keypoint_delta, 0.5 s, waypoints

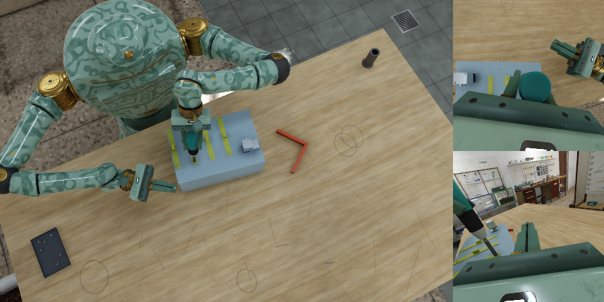R -172 1157 265, 98 3 -17, -17 1 -99, 2. L -106 1090 384, -2 86 -52, -100 -5 -5, 33. Base. Camera 1384, 0 95 32, 100 0 0

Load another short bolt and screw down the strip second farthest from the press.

R500500500500500495501500504 L500500499531503504468500501 B500500500
